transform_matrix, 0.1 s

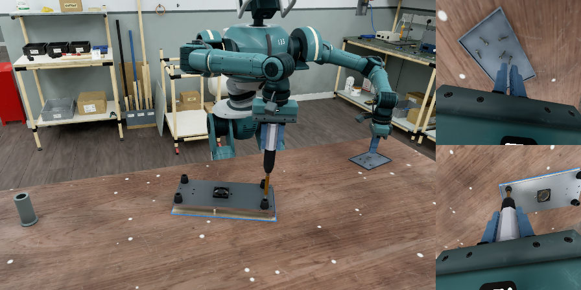R 598 -188 256, 0 0 -100, -35 -94 0, 29. L 385 378 43, 0 -2 -100, -86 51 -1, 7. Base. Camera 1293 -551 656, -85 26 -47, 29 96 1
right matrix: 0.938 -0.347 0.001 0.598 -0.347 -0.938 -0.004 -0.188 0.002 0.003 -1.000 0.256; gripper: 0.029
left matrix: -0.507 -0.862 -0.003 0.385 -0.862 0.507 -0.016 0.378 0.016 -0.005 -1.000 0.043; gripper: 0.007
base: 0.000 0.000 0.000

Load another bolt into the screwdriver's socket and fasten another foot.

right matrix: 0.938 -0.348 0.002 0.597 -0.348 -0.938 -0.003 -0.188 0.003 0.003 -1.000 0.257; gripper: 0.000
left matrix: -0.507 -0.862 0.001 0.384 -0.862 0.507 -0.010 0.377 0.008 -0.006 -1.000 0.035; gripper: 0.008
